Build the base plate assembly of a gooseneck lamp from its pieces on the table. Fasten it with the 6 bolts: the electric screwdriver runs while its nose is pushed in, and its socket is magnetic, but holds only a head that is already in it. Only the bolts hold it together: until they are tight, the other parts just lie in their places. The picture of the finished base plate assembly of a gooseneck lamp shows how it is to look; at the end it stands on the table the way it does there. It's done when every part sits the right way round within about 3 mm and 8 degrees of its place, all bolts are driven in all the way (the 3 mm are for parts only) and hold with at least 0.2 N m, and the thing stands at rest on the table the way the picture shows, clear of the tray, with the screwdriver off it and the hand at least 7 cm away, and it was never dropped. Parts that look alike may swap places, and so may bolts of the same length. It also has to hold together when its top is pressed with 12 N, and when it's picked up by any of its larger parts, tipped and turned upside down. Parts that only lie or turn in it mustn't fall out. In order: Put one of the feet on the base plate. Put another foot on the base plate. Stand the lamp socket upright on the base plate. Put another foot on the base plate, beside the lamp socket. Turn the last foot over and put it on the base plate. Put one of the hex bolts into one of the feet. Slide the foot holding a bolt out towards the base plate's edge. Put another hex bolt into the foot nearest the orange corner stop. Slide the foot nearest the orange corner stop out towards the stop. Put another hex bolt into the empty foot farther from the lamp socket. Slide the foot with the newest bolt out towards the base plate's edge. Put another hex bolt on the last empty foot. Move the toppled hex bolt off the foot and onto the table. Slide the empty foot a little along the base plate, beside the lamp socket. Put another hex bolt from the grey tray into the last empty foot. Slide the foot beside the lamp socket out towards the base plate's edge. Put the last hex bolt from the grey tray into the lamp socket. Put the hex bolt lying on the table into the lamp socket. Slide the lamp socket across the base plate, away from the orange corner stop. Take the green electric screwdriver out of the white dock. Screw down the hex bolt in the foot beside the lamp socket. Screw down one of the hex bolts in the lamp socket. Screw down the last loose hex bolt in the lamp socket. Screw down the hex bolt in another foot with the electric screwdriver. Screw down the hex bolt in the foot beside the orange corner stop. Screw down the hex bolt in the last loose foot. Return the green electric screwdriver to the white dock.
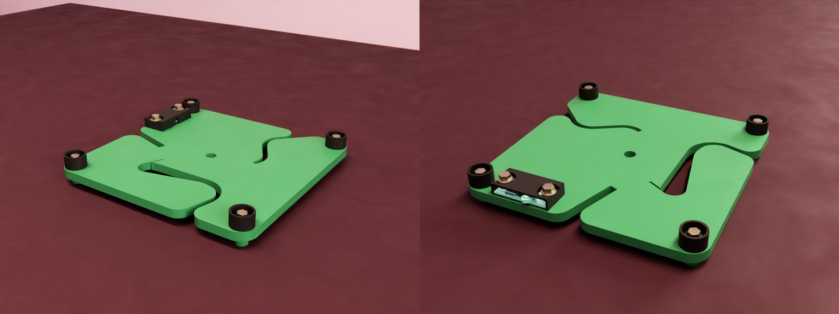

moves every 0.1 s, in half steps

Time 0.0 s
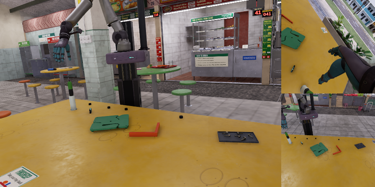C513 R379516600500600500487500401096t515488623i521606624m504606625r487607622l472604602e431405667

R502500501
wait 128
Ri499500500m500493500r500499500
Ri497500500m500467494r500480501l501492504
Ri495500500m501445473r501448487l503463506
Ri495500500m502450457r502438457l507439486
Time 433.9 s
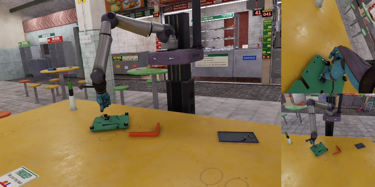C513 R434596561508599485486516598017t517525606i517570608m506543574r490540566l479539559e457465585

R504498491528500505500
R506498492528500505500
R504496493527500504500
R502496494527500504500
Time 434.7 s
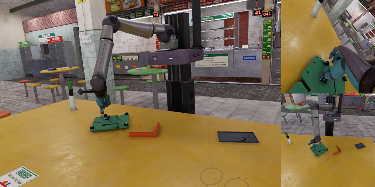C513 R435595560504599510486491599017t517525606i517570608m506543574r490540566l479539559e460472571

hold
hold
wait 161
R501498503500502500500t500504500i500495500
R501500503499504497500
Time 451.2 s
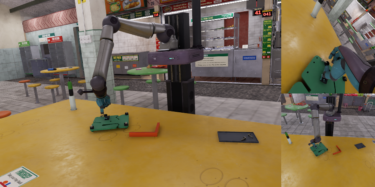C513 R435595560504599510486490599014t517527606i517567608m506543574r490540566l479539559e460472570

R499500504498508492500t500504500i501495500
R501502506498510489500i501495500
R502504508497512486500t500502500i501495500
R502504508496514485500t500502500i500497500
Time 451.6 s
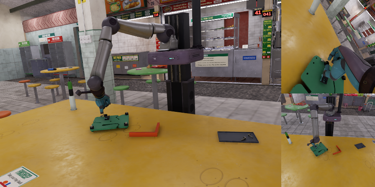C513 R435596561511599509491492599007t517530606i518561608m506543574r490540566l479539559e459474572

R500504507496514485500t500503500
R500504507496514485500t500501500i500499500
R500504507494514484500t501503499i501495498m500500499r500500499l500500499
R499504509493514486500t501508496i502491495m500500497r500500497l500500497
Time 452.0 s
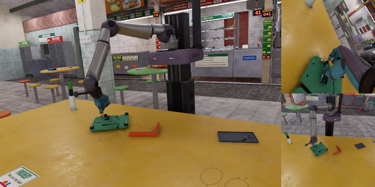C513 R435596561520598505498495600002t518533606i519558607m506543573r490540565l479539559e457477576

R499506509493514486500t500501500i500501500m500500501r500500501l500500501
R499506509493512486500r500500501
R500506507493512486500l500500502
R498510506493510488500i499502501
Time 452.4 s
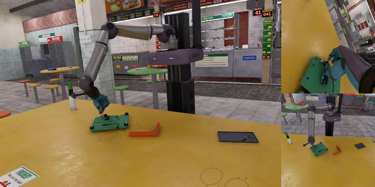C513 R435597562528596500505499600003t518534606i519560607m506543575r490540566l479539560e455479580

R499516504497508491500t500499501
R499520504
R501518503
R502512501
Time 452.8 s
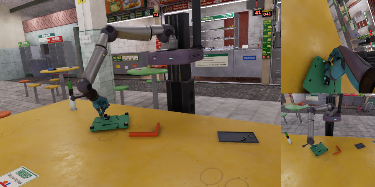C513 R435600563531595498508500600004t518533606i518561608m506543575r490540566l479539560e454483582

R502506501
hold
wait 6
R502502501
R501504503
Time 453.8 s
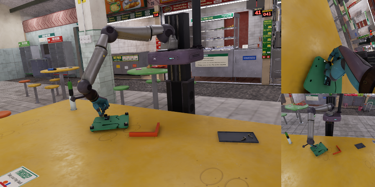C513 R435601563531595498508500600004t518533607i518561608m506543575r490540566l479539560e454484581

R501506503
R501506503
R502506501
hold
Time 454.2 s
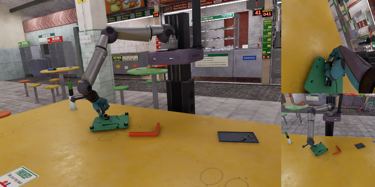C513 R434602563531595498508500600004t518533607i518561608m506543575r490540566l479539560e454485581

hold
hold
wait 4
Rt500504500i501497500
Rt500505500i501495500
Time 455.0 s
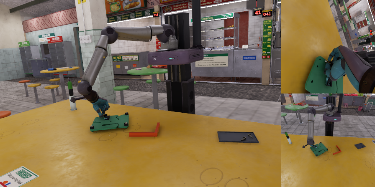C513 R434603563531595498508500600001t518535607i519559608m506543575r490540566l479539560e454486581

hold
Ri500495500
Ri500495500
Rt500501500
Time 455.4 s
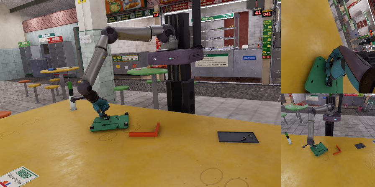C513 R434603563531595498508500600000t518538607i519554608m506543575r490540566l479539560e454486581

Rt500499499i500499499m500500499l500500499
Rt501502497i501498497m500500497r500500497l500500497
Rl501500497
Rt500503499i500496499m500500497r500500497
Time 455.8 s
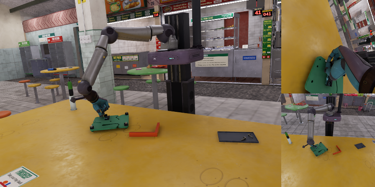C513 R434603563531595498508500600000t518539605i520552606m506543572r490540563l479539557e454486581

Ri500497500m500500497r500500497l501501498
Rm500500497l500500498
Rt500503499m500500497r500500497l500500498
Ri500497499m500500497l500500498
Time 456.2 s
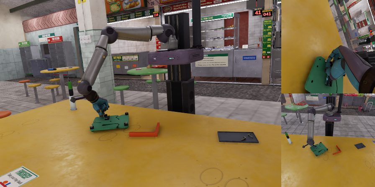C513 R434602563531595498508500600000t518539605i519551607m506543568r490540560l479540554e454486581

Rm500500497r500501498
R502496501l500501498
R502494501m500501498r500501499
R502490501i501497498r499501499l500501499
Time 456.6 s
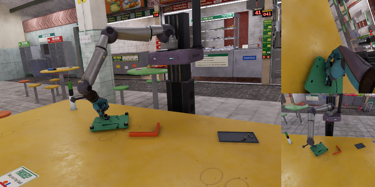C513 R434602563531595498508500600000t518538606i519551608m506544565r490541558l479541552e454485581

R502486501t500504499
R502482501r500501499
R502478501
R502482501i500496498
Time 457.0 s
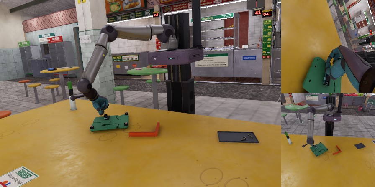C513 R434599563531595498508500600000t518539606i520552608m506544565r490542557l479541552e454483582

R502488501
hold
hold
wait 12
Ri501496497
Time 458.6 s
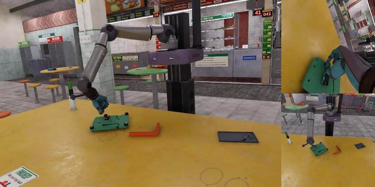C513 R434599563531595498508500600000t518539606i519551608m506544564r490542557l479541552e454482582

hold
hold
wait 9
Rt501503498
hold
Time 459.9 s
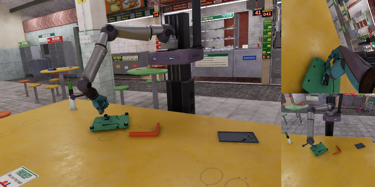C513 R434599563531595498508500600000t518539606i519551608m506544564r490542557l479541552e454482582

hold
hold
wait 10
Rt500503499
hold
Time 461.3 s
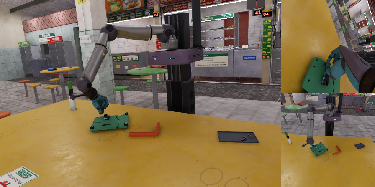C513 R434599563531595498508500600000t518539606i519551608m506544564r490542557l479541552e454482582

hold
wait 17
R504498508499502504500
R507498514500502510500
R509498526500500517500
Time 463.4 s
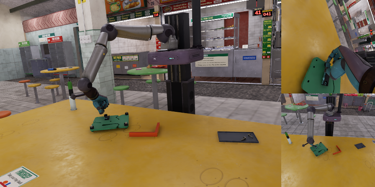C513 R435599564529596498508500600000t518539606i519551608m506544564r490542557l479541552e454481583

R512496532500500522500
R513496535500500524500
R514494536502500526500
R514496536502500526500
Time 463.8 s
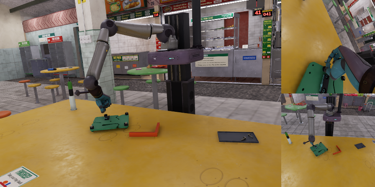C513 R436598569517599498508500600000t518539606i519551608m506544564r490542557l479541552e455475584

R516496537502500526500e511460491
R516496537502500526500
R515496539502500526500
R513500535503500524500
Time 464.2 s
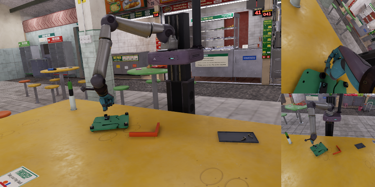C513 R437598575502600499508500600000t518539606i519551608m506544564r490542557l479541552e457468583

R512508532502500523500
R509516523500500517500
R507524514
R506528506
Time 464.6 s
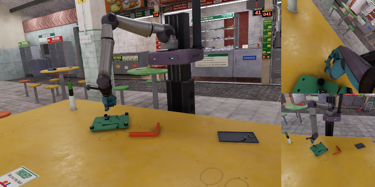C513 R438600579492600500508501600000t518539606i519551608m506544564r490542557l479541552e458467580

R504530505
R503528502502500501500
R503526502
R503518502
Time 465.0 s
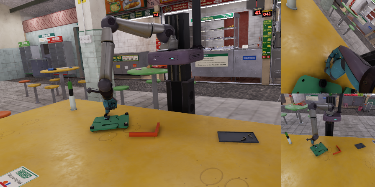C513 R439605579492600501508500600000t518539606i519551608m506544564r490542557l479541552e457472579

hold
hold
R500500500
hold
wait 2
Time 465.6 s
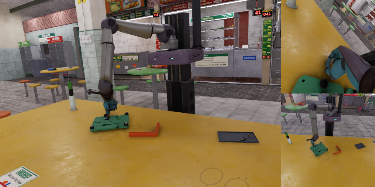C513 R439607580491600501508500600000t518539606i519551608m506544564r490542557l479541552e457473579

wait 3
R502500501
R503500499
R503502499
hold
R500502500
R500502500
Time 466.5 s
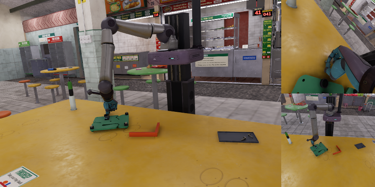C513 R439607579491600501508500600000t518539606i519551608m506544564r490542557l479541552e457473578

hold
R502502501
R502502501
R502504501
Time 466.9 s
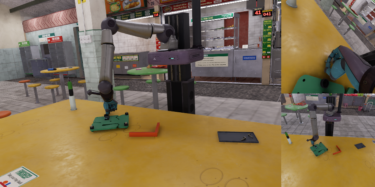C513 R439607579491600501508500600000t518539606i519551607m506544564r490542557l479541552e457474578

hold
R502498501
hold
hold
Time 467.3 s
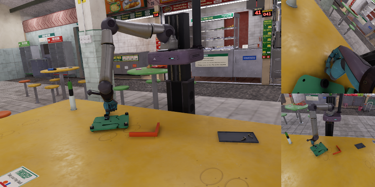C513 R439608579491600501508500600000t518539606i519551607m506544564r490542557l479541552e457474578

Rt501503499
hold
hold
hold
hold
